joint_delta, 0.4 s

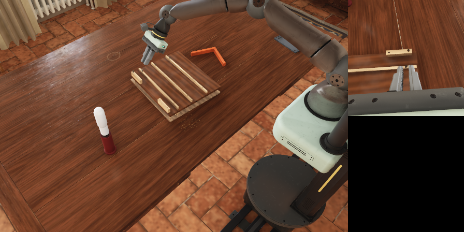R joints 1 70 45 54 -13 49 -65, 721 332 105, 8 57 -82, 99 -10 3, 11. Torso joints 488. Base. Camera -113 934 963, 47 -43 -77, -68 -73 0

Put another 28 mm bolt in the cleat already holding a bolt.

R501488502499503512505500 B500500500
